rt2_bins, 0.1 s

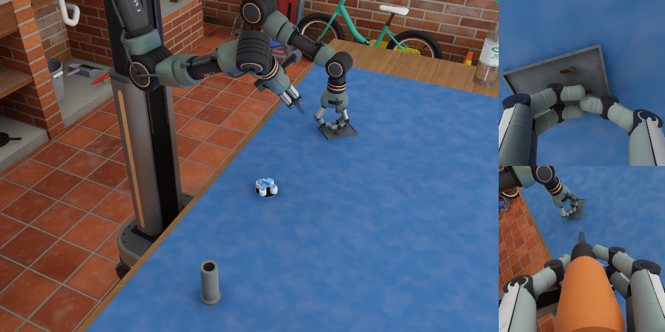R 475 -81 315, 4 68 -73, 87 -39 -32, 21, tips 0 -19 145, 12 20 146, -12 19 146. L 471 276 12, 0 0 -100, -85 -53 0, 0, tips 0 7 128, 12 -5 130, -12 -4 130. Base. Camera 958 -1062 924, -41 68 -61, 85 53 1

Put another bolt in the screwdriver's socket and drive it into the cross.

0 128 128 128 128 128 128 241 128 128 128 128 128 128 128 128 128 129 128 130 128 128 128 254 128 128 128 128 128 128 128 128 128 128 128 128
